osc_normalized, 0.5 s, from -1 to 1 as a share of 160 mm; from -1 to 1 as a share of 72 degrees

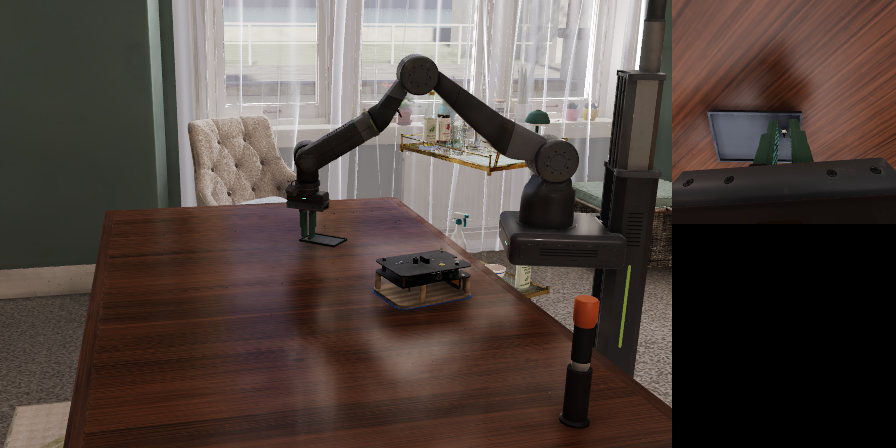R 719 16 785, -1 -3 -100, 95 -31 0, 13. Base. Camera 474 2078 1403, 8 -96 -27, -100 -8 1

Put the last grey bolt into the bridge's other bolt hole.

[-0.002, 0.003, -0.050, 0.000, 0.000, 0.000, 0.77, 0.000, 0.000, 0.000]
